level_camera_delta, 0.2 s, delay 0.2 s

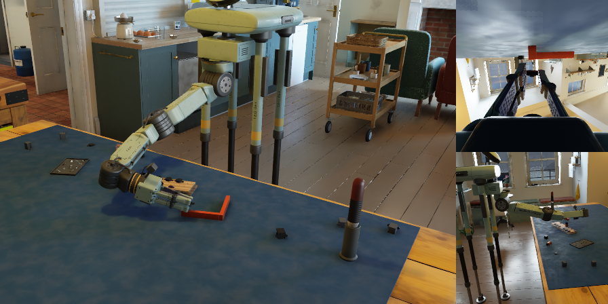R -116 655 1223, 95 28 -15, 17 -3 99, 22. Base. Camera 707, 1 37 93, 100 -2 0

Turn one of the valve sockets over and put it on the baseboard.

R501485498551516493492
